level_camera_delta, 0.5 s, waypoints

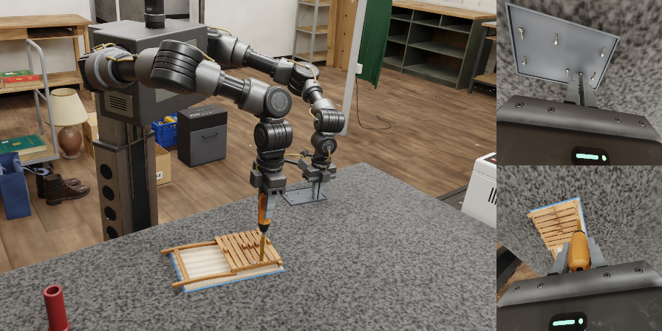R 76 628 1017, -3 100 -2, 36 -1 -93, 31. L 286 814 1428, 0 100 0, 92 0 40, 5. Base. Camera 829, 2 44 90, 100 -5 0

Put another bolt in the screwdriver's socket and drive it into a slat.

R501500502500500500469 L500501499500501500502 B500500500
